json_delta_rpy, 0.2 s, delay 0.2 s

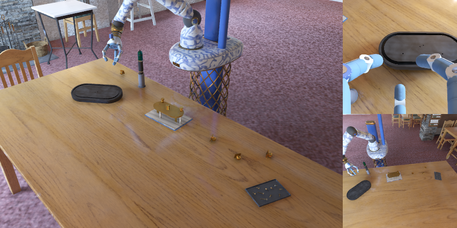R 508 -221 184, 57 47 -68, 29 -88 -37, 56, tips 0 -37 147, 31 18 147, -31 18 147. Base. Camera 1458 1300 933, -58 -61 -54, -73 69 0

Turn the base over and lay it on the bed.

{"arm": {"position": {"x": 12.4, "y": -19.0, "z": -38.9}, "rotation": {"roll": 13.8, "pitch": 6.5, "yaw": -9.1}, "grip": 0.41}}
